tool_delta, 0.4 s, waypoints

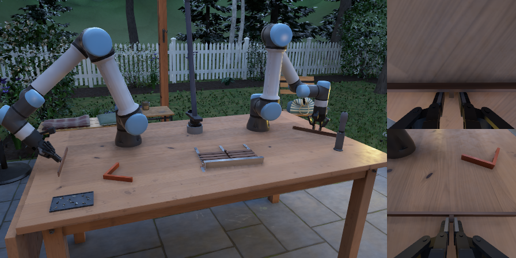R -625 553 1211, 61 78 16, 27 -1 -96, 7. L 784 584 1736, 0 100 0, -81 0 58, 26. Camera 612, 0 32 95, 100 -1 0

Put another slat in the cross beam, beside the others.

R627500580516469473493 L493500461500526501500
